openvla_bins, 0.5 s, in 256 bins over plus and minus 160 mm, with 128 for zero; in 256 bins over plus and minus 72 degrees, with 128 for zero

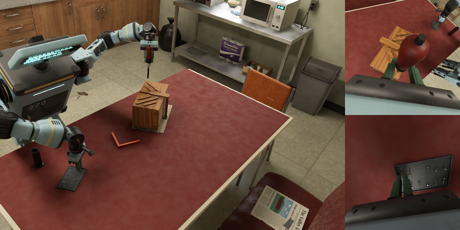R -475 265 1517, -9 81 58, -12 57 -81, 6. L -149 -344 1877, -1 99 -15, -99 -3 -11, 33. Base. Camera 1174, 8 -80 -59

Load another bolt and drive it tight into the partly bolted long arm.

128 130 131 128 128 128 19 130 131 132 128 128 128 52 128 128 128
